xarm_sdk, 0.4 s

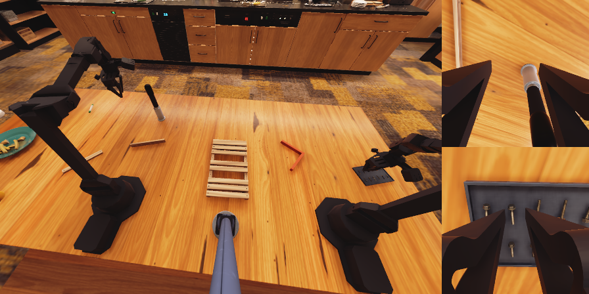R 314 -653 27, 1 0 -100, 35 -94 0, 17. L 480 548 242, 0 0 -100, 91 41 0, 40. Camera -87 8 659, 58 6 -81, 11 -99 0
right.set_servo_cartesian([314.0, -652.6, 26.9, 179.8, -0.3, 20.2])
right.set_gripper_position(219)
left.set_servo_cartesian([479.9, 547.6, 241.5, 179.9, 0.0, 114.0])
left.set_gripper_position(515)

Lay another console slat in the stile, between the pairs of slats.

right.set_servo_cartesian([313.8, -652.6, 26.6, 179.8, -0.3, 20.2])
right.set_gripper_position(220)
left.set_servo_cartesian([444.1, 635.6, 242.9, 179.9, 0.0, 118.2])
left.set_gripper_position(508)
